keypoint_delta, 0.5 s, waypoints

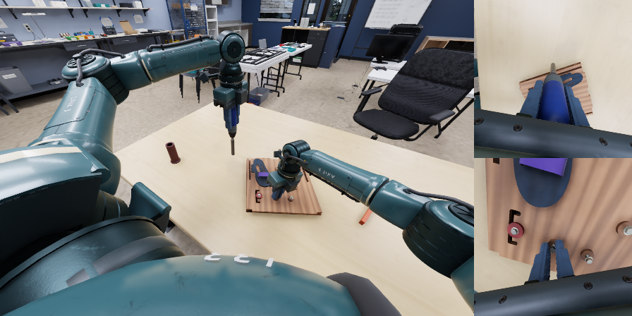R 148 505 337, -10 99 -4, 90 11 42, 10. L -16 274 469, 1 100 0, 57 0 82, 32. Base. Head 35 43. Camera 546, 0 68 73, 100 0 0

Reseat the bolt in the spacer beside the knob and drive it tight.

R500499499490500496511502506 L501499500481501474517501526 B500500500 E499500
